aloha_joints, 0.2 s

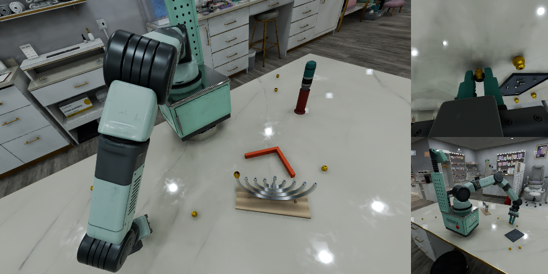R joints 26 73 -26 79 11 59 -39, 304 -380 785, -51 8 -85, -15 -99 0, 17. Camera 637 -253 1330, -67 29 -68, 51 84 -15
[0.448, 1.276, -0.450, 1.376, 0.191, 1.028, -0.682, 0.19]

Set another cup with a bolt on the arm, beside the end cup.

[0.445, 1.260, -0.453, 1.385, 0.187, 1.034, -0.684, 0.15]
